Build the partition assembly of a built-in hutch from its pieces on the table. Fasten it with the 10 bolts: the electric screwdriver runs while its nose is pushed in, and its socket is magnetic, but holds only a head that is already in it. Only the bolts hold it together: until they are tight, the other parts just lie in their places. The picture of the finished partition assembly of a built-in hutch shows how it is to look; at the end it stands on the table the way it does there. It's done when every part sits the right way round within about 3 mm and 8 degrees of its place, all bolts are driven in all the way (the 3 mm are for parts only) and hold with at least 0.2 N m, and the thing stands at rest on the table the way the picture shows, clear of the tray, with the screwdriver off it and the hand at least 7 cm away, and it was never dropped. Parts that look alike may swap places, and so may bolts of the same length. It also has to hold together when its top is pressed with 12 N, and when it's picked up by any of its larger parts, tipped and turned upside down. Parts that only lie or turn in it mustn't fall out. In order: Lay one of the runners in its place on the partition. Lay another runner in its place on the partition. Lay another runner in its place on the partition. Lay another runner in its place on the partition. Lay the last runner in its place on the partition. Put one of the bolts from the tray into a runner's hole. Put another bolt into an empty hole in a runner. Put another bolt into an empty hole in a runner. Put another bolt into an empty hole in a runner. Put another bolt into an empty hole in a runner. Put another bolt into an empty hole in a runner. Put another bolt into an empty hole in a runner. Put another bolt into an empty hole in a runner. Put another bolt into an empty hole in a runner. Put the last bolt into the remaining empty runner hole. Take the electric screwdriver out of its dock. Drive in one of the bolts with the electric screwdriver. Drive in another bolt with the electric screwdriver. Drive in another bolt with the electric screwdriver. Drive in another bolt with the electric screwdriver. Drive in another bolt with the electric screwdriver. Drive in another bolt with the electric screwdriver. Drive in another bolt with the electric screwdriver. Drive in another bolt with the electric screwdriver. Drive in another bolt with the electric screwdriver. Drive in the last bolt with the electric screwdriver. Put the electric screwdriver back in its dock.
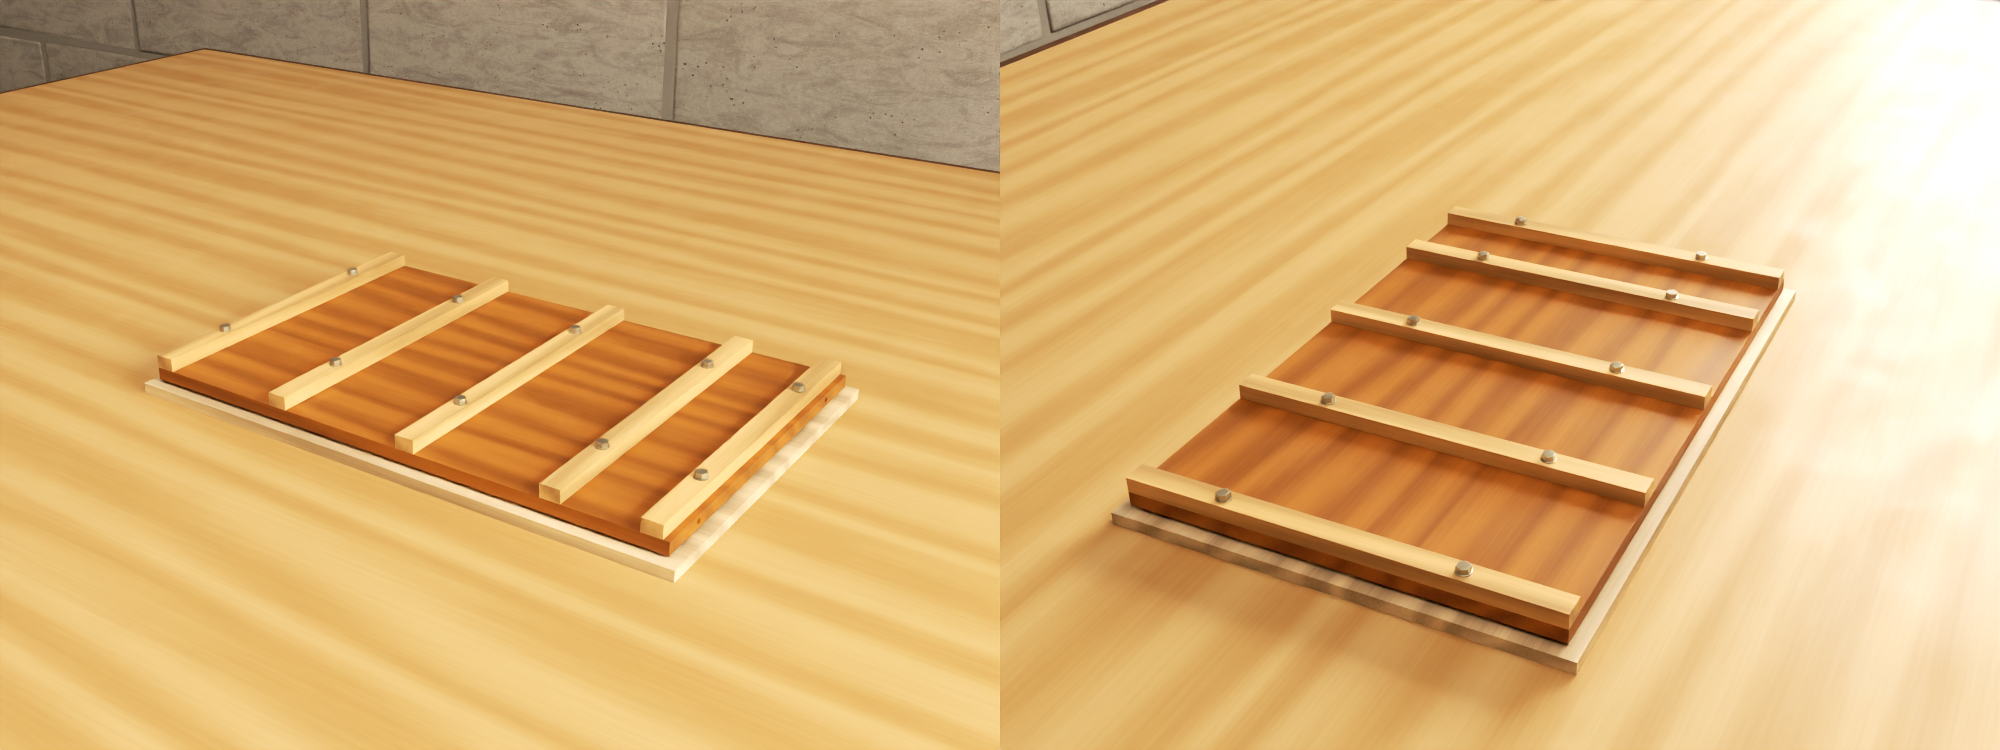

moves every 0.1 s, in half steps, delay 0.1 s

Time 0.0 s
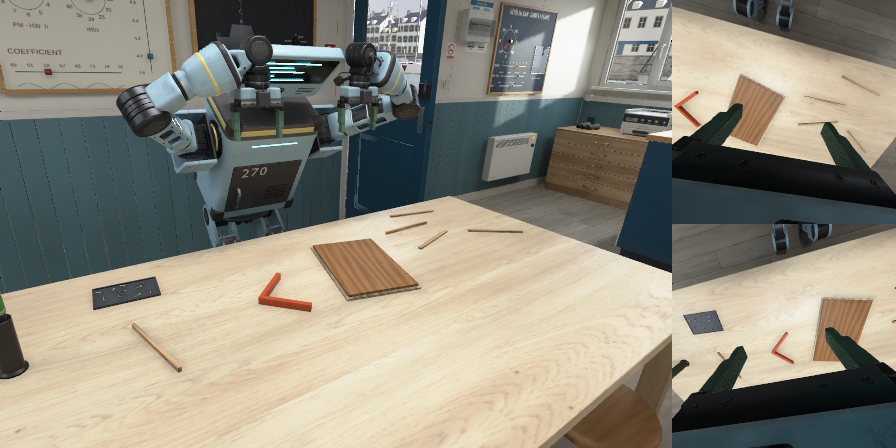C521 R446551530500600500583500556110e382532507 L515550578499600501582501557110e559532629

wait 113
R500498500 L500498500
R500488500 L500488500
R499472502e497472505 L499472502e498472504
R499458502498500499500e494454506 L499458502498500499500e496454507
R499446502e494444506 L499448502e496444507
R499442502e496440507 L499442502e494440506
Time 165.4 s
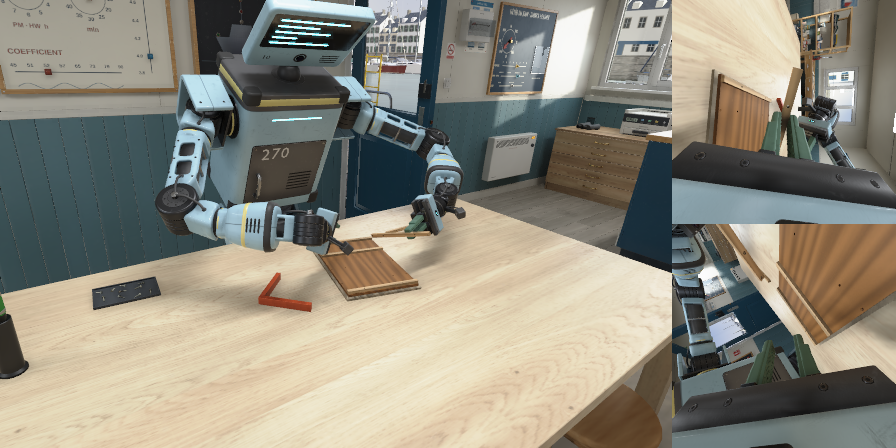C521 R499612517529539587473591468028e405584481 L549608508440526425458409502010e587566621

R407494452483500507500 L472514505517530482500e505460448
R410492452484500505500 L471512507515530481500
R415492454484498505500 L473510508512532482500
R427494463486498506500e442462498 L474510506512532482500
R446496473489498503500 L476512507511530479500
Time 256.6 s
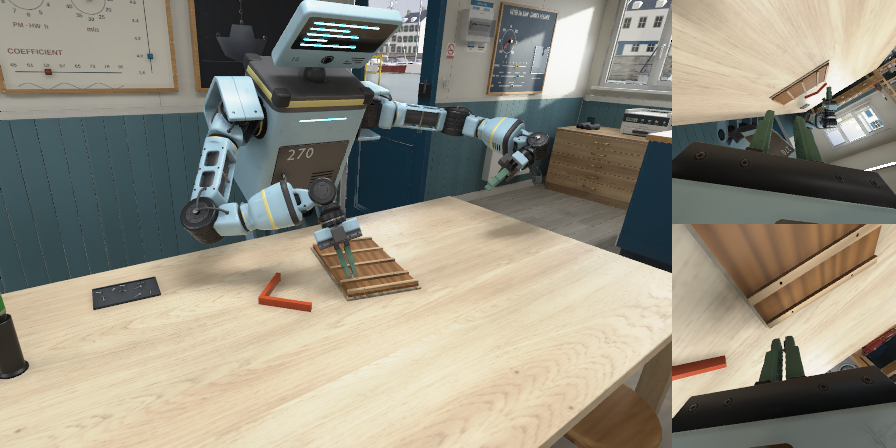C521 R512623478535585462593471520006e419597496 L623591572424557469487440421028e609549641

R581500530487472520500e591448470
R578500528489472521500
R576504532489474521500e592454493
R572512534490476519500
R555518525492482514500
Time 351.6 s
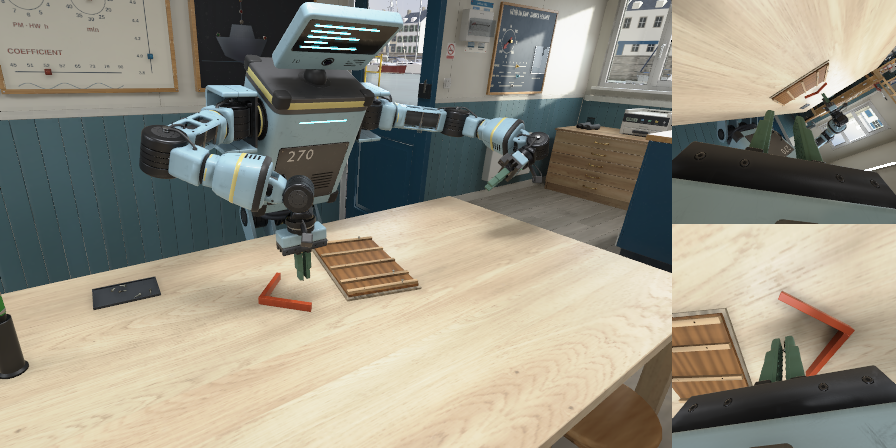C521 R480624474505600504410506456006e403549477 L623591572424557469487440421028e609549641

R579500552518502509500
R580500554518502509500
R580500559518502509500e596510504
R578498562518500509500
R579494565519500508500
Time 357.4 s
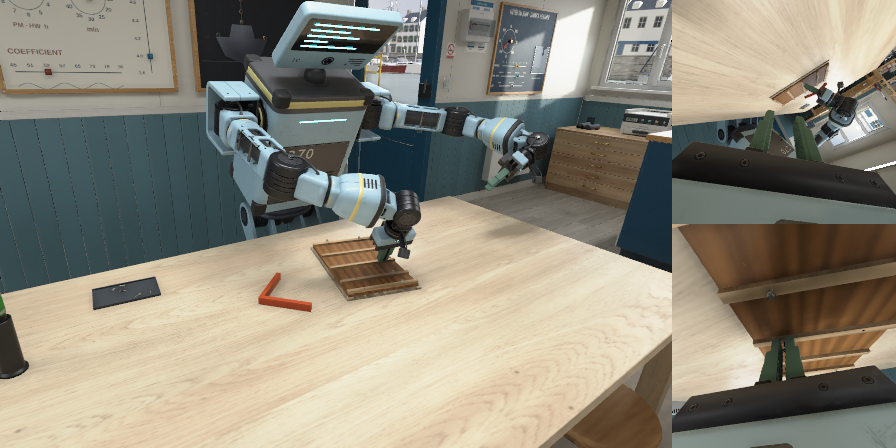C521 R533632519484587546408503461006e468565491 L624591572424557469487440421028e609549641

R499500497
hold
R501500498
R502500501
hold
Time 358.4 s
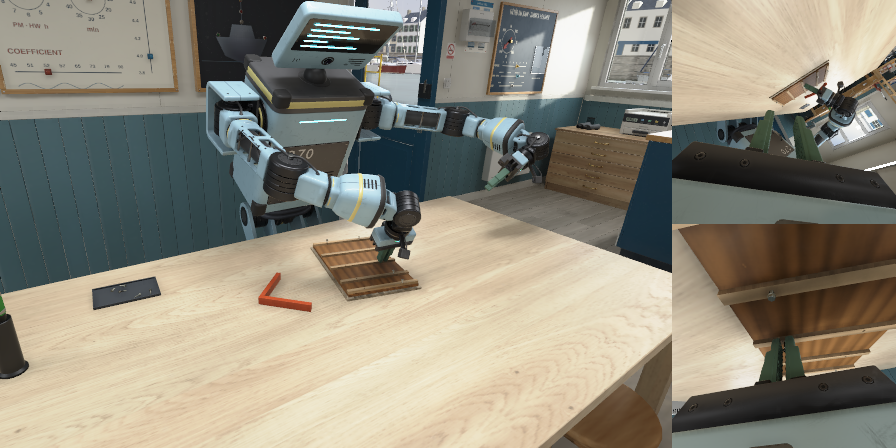C521 R533633519484587546408503461006e468565492 L623591572424557469487440421028e609549641

R500504500
hold
R499504502
hold
R500502500
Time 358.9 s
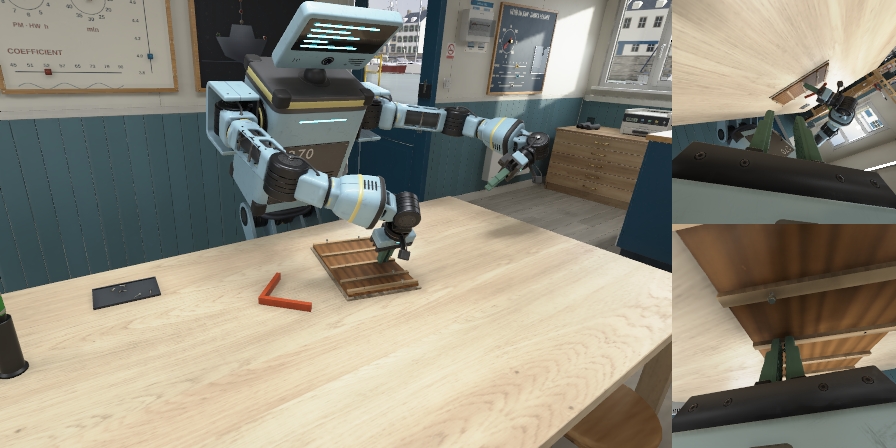C521 R533633519484587546408503461006e468565492 L623591572424557469487440421028e609549641

hold
hold
hold
hold
hold
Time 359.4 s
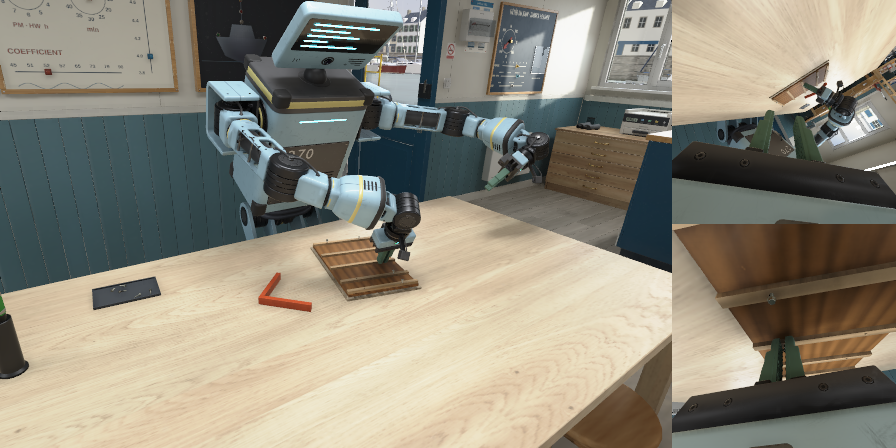C521 R533634519484587546408503461006e468566492 L623591572424557469487440421028e609549641

hold
hold
hold
hold
hold
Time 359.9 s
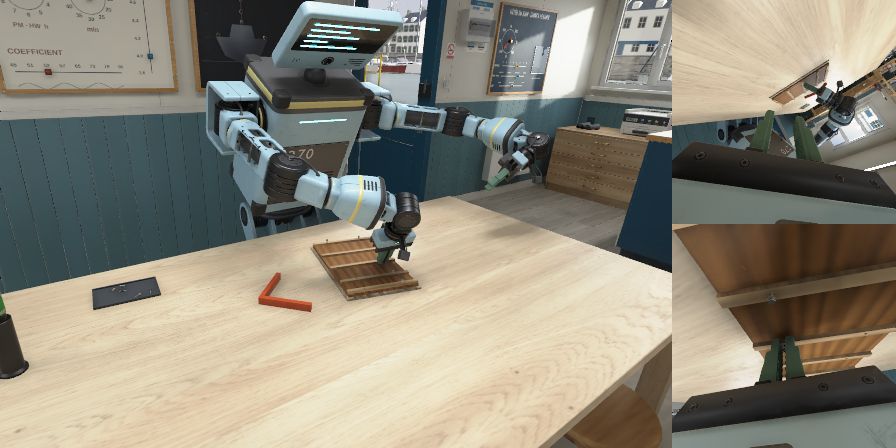C521 R533634519484587546408503461006e468566492 L623591572424557469487440421028e609549641

hold
hold
hold
hold
hold
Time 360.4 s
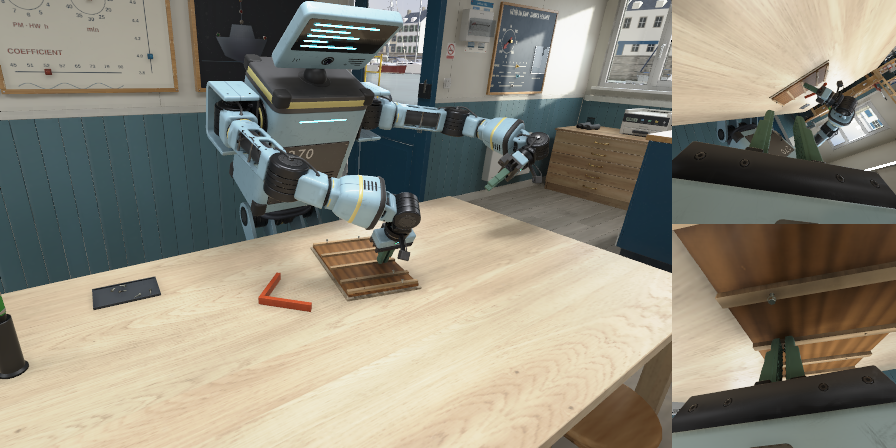C521 R534634519484587546408503461006e468566492 L623591572424557469487440421028e609549641

hold
hold
hold
hold
hold
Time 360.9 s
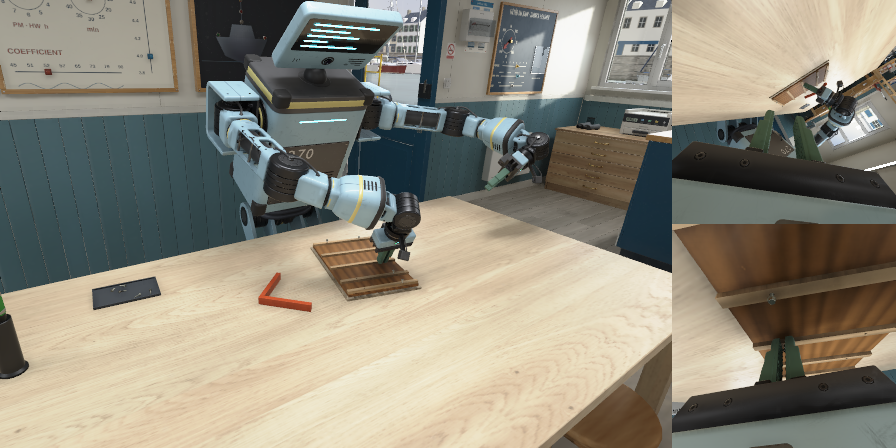C521 R533634519484587546408503461006e468566492 L623591572424557469487440421028e609549641

hold
hold
hold
hold
hold
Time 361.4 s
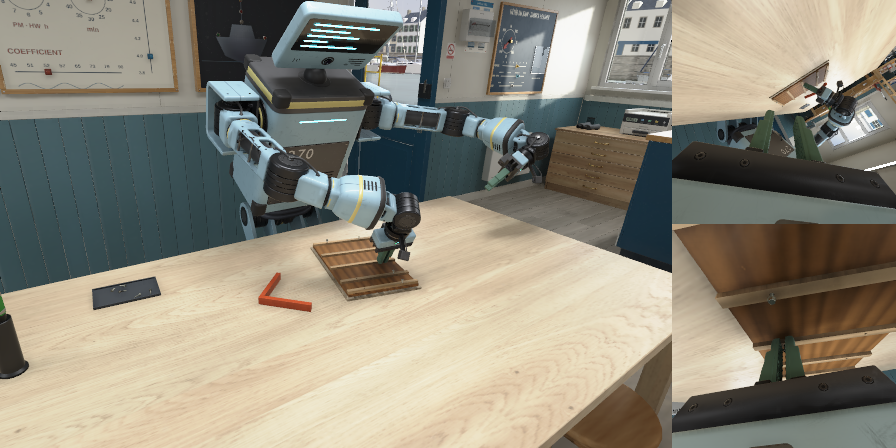C521 R533634519484587546408503461006e468566492 L623591572424557469487440421028e609549641

hold
hold
hold
hold
hold
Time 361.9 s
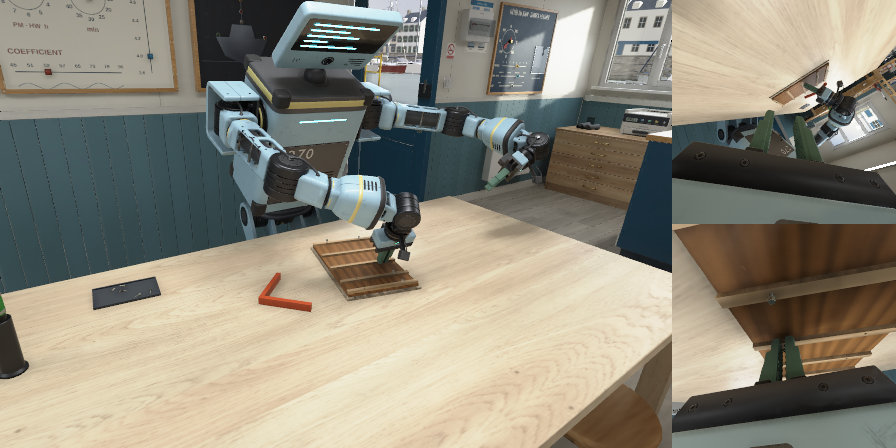C521 R533634519484587546408503461006e468566492 L623591572424557469487440421028e609549641

hold
hold
hold
hold
hold
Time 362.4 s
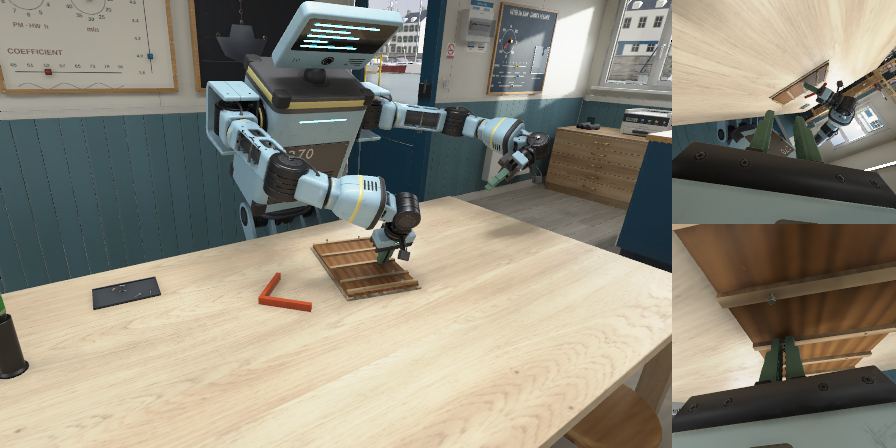C521 R533634519484587546408503461006e468566492 L623591572424557469487440421028e609549641

hold
hold
hold
hold
hold
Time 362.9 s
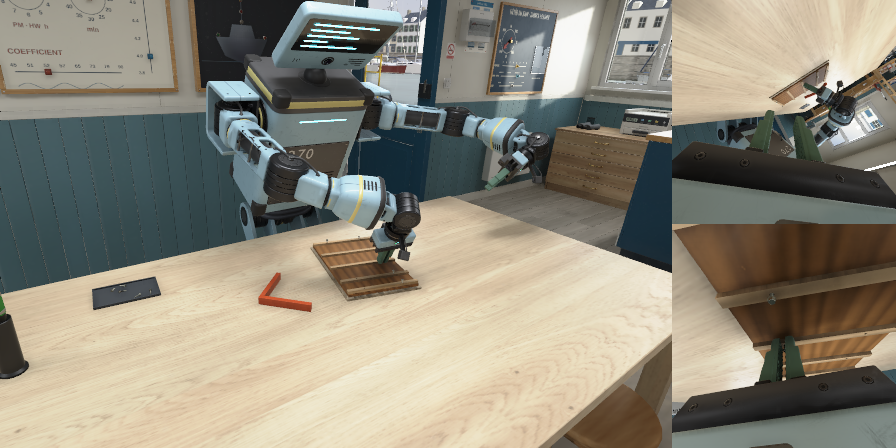C521 R533634519484587546408503461006e468566492 L623591572424557469487440421028e609549641

hold
hold
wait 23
R500500500500500500515
R500500500500500500507
hold
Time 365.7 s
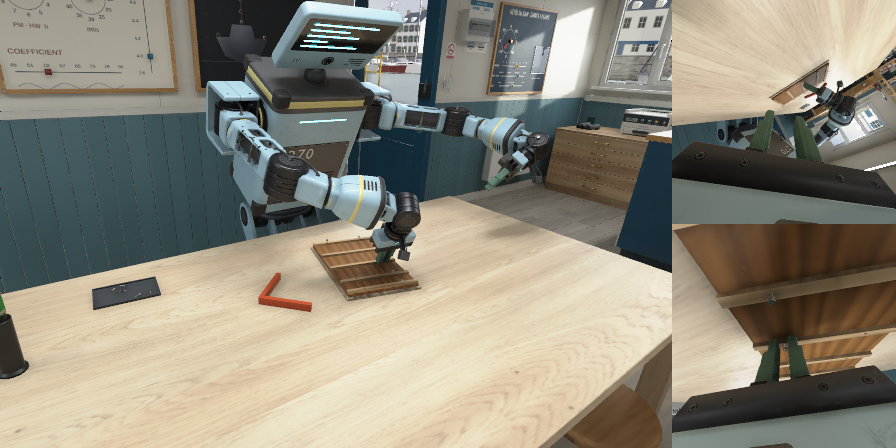C521 R533634519484587546408503461013e468566492 L623591572424557469487440421028e609549641

R500498500
R498494499
R496482498
R494468499499502502517
R478460495496508507500
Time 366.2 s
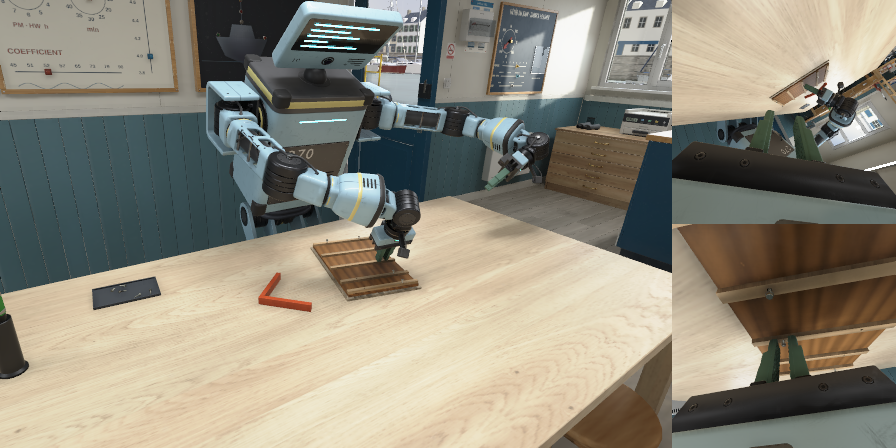C521 R533631519484587546408503461013e467565491 L624591572424557469487440421028e609549641

R457462491496512512500
R436474484493518517500
R419486481491524520500e439472462
R410494481490528522500
R406500481489528524500
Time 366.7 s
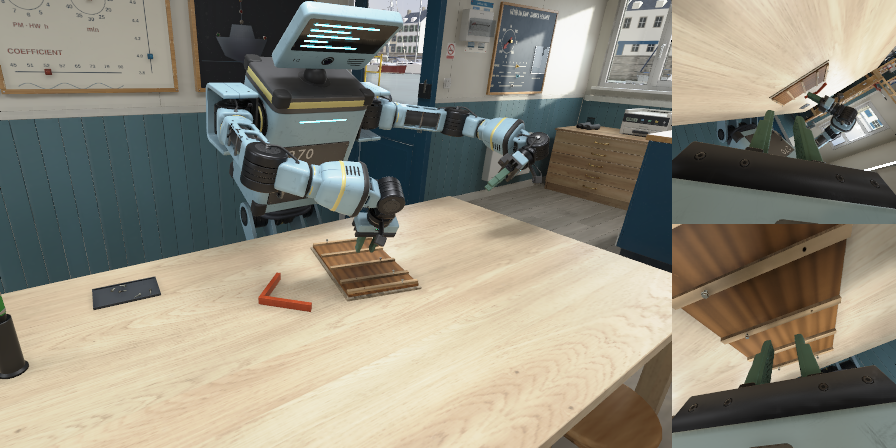C521 R520624516480588543404490475030e456558483 L624591572424557469487440421028e609549641

R406502481488528523500
R406502481488528523500
R407502482488528523500
R409504483486528522500
R410504481486526522500
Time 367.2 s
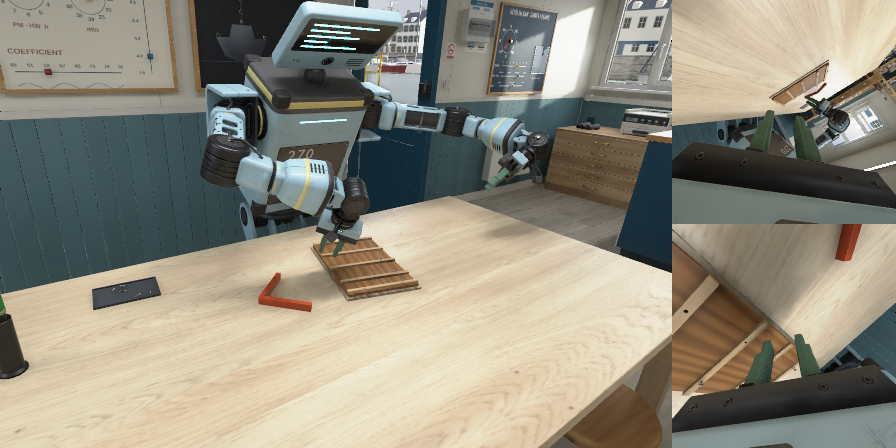C521 R491624510472588539406467507030e436553476 L623591572424557469487440421028e609549641

R408502480486526522500
R411500479486528522500
R411498479485528519500
R411498479484526521500e433478502
R410498481484526521500
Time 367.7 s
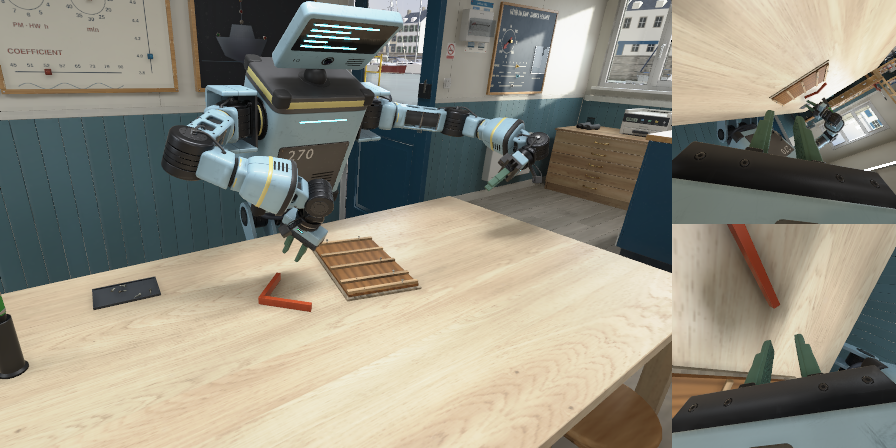C521 R467624504465587535419453536030e416549475 L624591572424557469487440421028e609549641

R410500481482528520500
R408504480482528520500
R406504481482526520500
R407504482481526519500
R409502483482526517500e430490528
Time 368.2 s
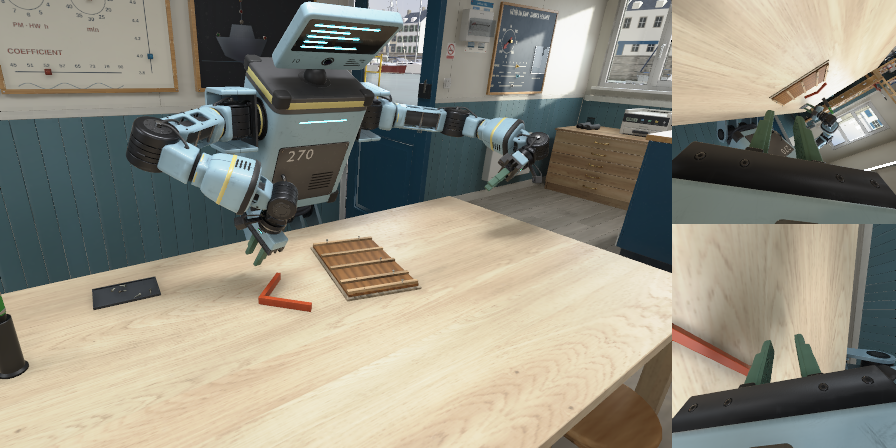C521 R441625499458585530442449563030e397546478 L623591572424557469487440421028e609549641

R409502483482526517500
R408502480479526518500
R406500481479526518500
R407498479479526518500
R409500478479526518500
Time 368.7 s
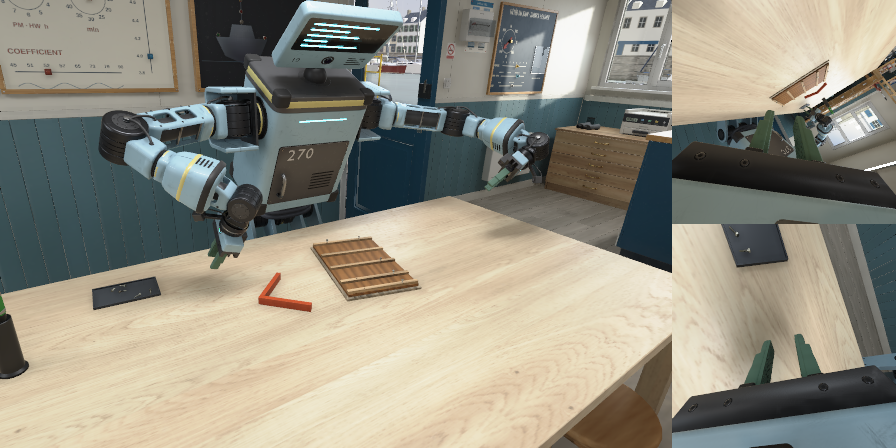C521 R416625494451583526469456584030e376544488 L623591572424557469487440421028e609549641

R410500481478526515500
R412498482478526515500
R411498484477526517500
R411500484477526517500
R410500481476524514500
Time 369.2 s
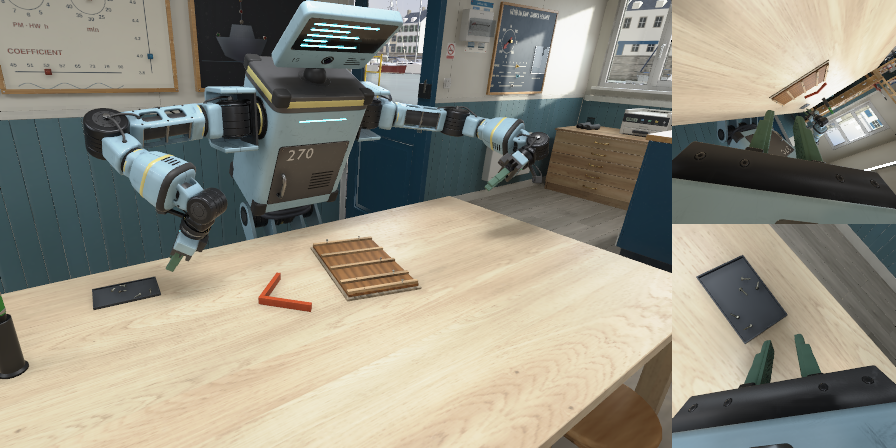C521 R391625489445580522498472596030e360545503 L623591572424557469487440421028e609549641

R409500478476524514500
R413504480476524514500e469506549
R418512483477522513500
R435522485483516511500
R456526490489510508500
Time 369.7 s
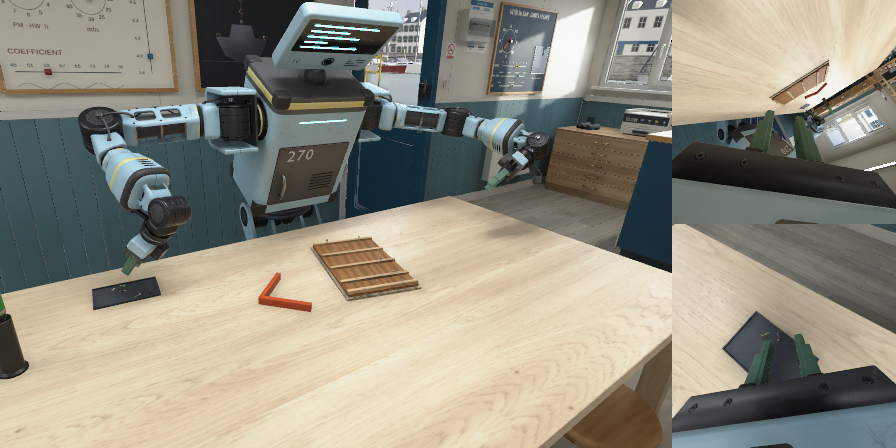C521 R367626484439577518522495597030e350546517 L623591572424557469487440421028e609549641

R476528494494506503500
R492526498
R500520500
R502512501
hold
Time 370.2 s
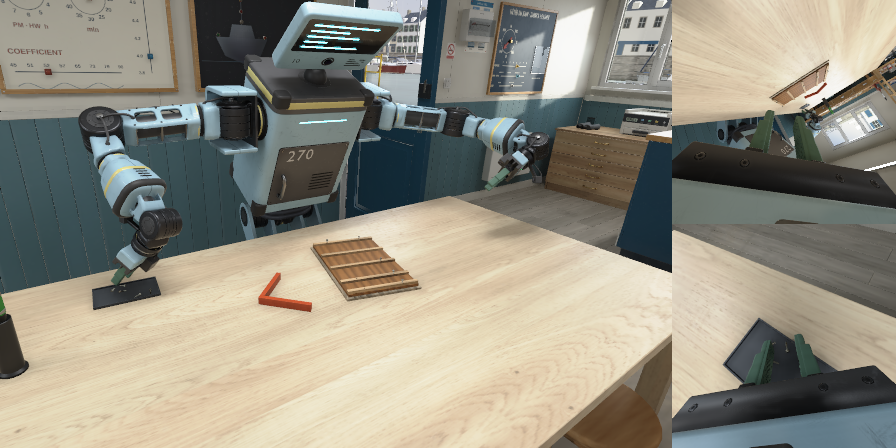C521 R363633483438577517526499597030e350546516 L624591572424557469487440421028e609549641

hold
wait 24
R500502500499500502483
R501504498
R501506498500502500500
R500508500
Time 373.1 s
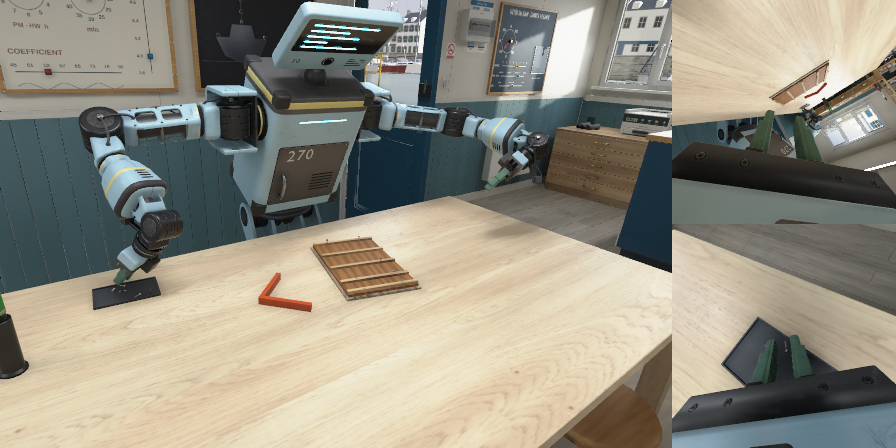C521 R363634483438576517526500597013e351546515 L623591572424557469487440421028e609549641

R500508500500502500500
R500508500
hold
R499502497
R498500495
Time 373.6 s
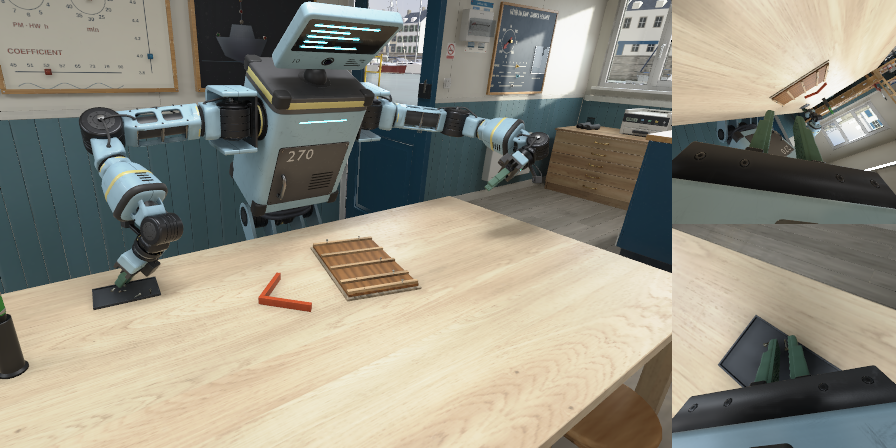C521 R363636483438576518527500596013e352546513 L623591572424557469487440421028e609549641

R499500493
R499502493
R498504492
hold
R498496499
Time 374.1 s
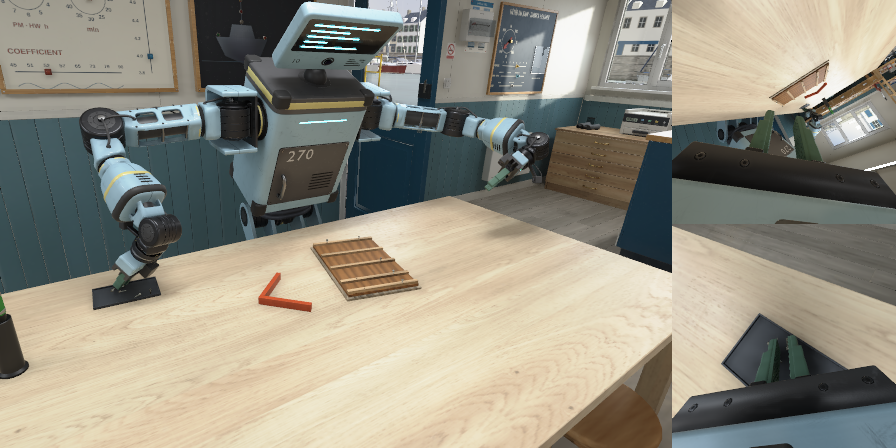C521 R363636481438576518527500596013e352546512 L623591572424557469487440421028e609549641

R499492502500502500500
R499492502500508500500
R499494502500512500517
R500496504500514500500
R500496504500512500500
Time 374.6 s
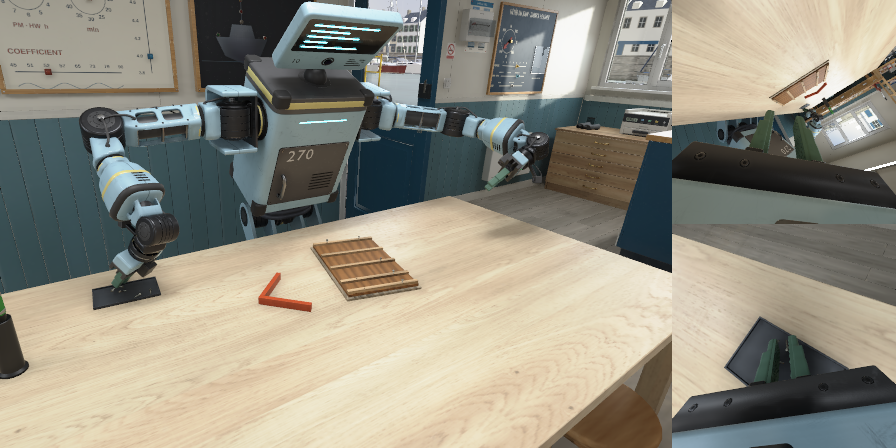C521 R362635481439576521532500595021e352546513 L623591572424557469487440421028e609549641

hold
hold
R500500500
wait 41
R500500500500500500483
R500502500500502500500
R500504500500506500500
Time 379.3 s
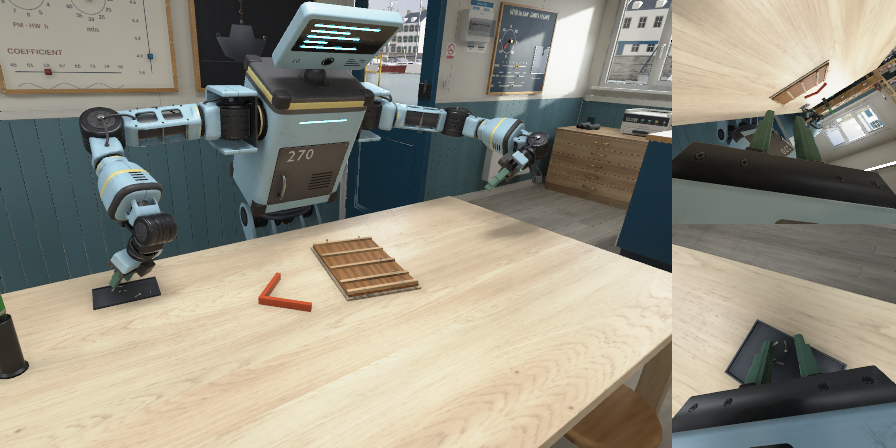C521 R362634482440576524537500593023e352546513 L623591572424557469487440421028e609549641

R499506502500506500500
R499508502
R500508500
R501508498
R501506498
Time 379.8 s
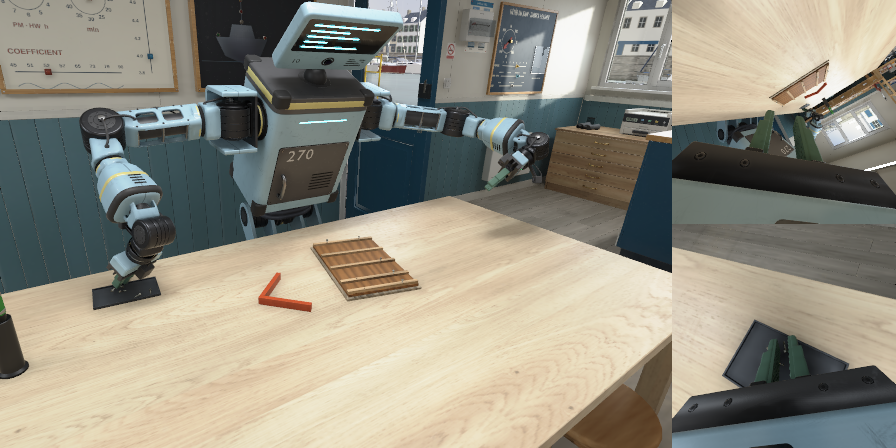C521 R362636482441576526540500592013e353546512 L623591572424557469487440421028e609549641

R500504500
hold
hold
R500500500500500500487
hold
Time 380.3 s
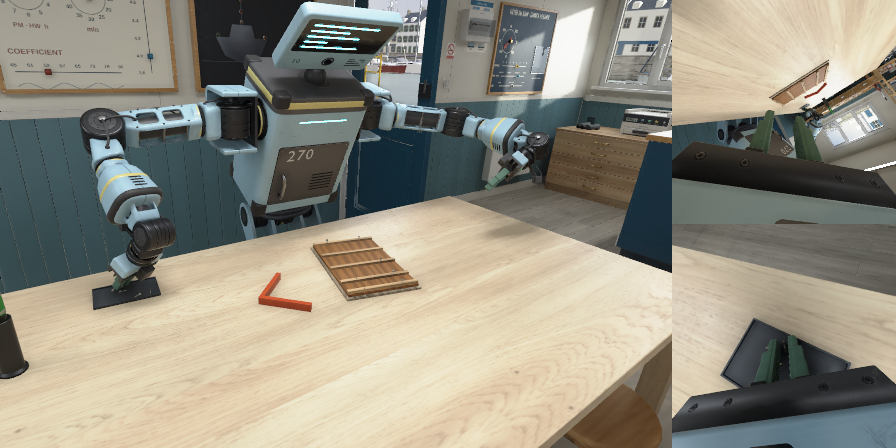C521 R362637482441576526540500592013e353546511 L623591572424557469487440421028e609549641

hold
hold
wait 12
R500494500
R503486499
R504472500501500498500
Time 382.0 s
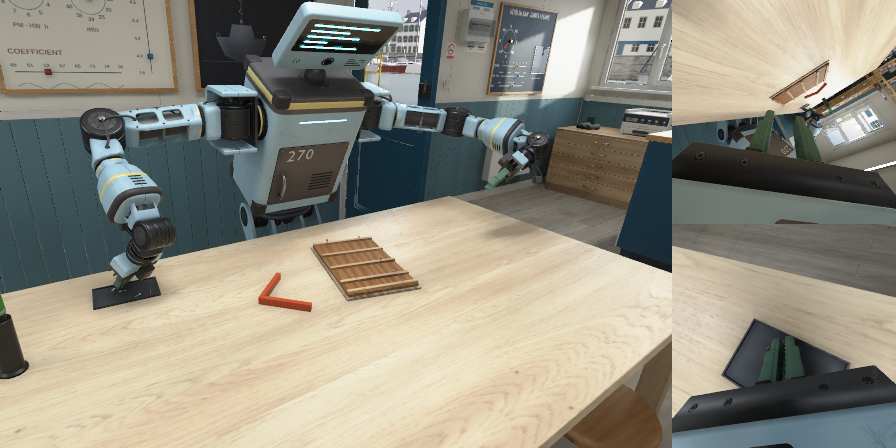C521 R362636482441576526540500592006e353546511 L623591572424557469487440421028e609549641

R510460503504498497500
R522456505509492496500
R539460507513486493500
R559470509519482490500
R569482510524478486500
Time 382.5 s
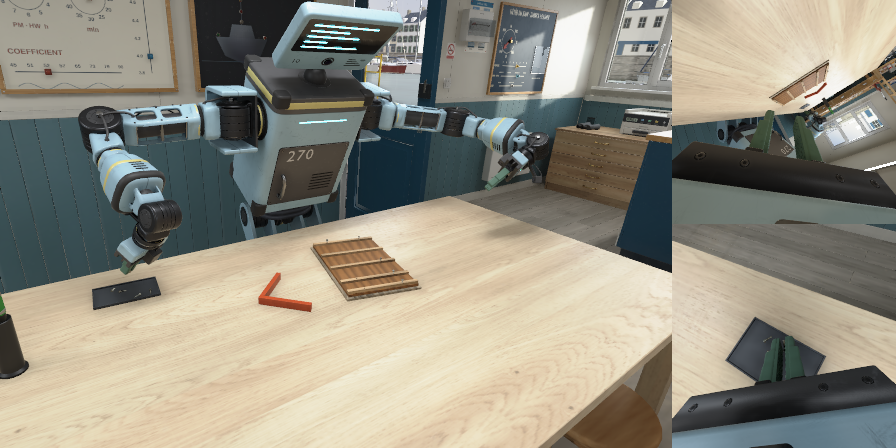C521 R368626483442577527534493594006e351546514 L623591573424557469487440421028e609549641

R573492512525476484500
R574498515525478484500
R575498517525478484500
R575498517523476483500
R573500517523476483500
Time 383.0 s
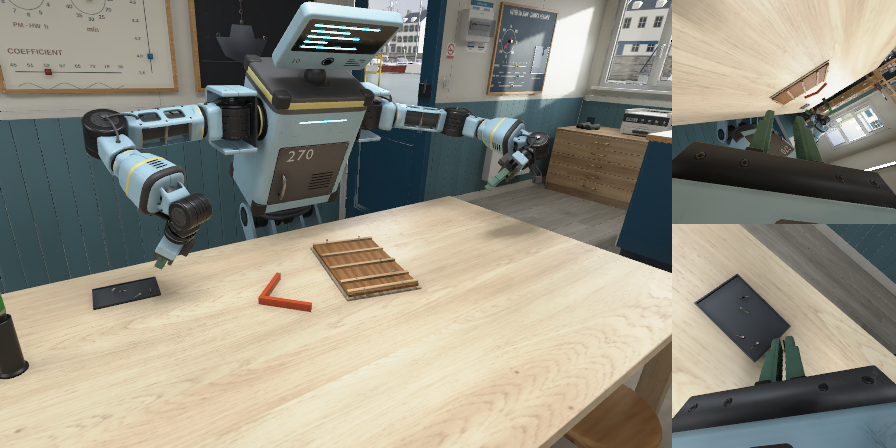C521 R389624487447578533508466594006e358546505 L623591572424557469487440421028e609549641

R573500517523476483500e541498458
R574500515523476483500
R574500515521476482500
R573502517521476482500
R574502515522476480500e548500462
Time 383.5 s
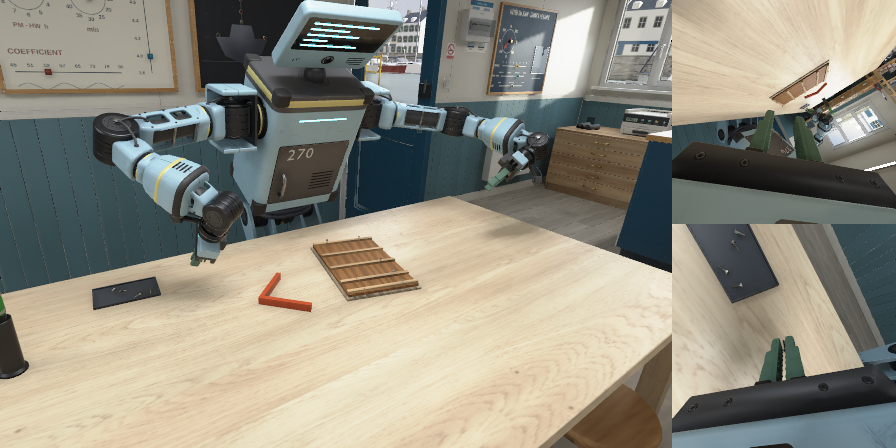C521 R410624492452579538480448583006e369546494 L624591572424557469487440421028e609549641

R573504512522476480500
R574500510520476479500
R575498513520476479500
R574500515520476479500
R573500512519476478500
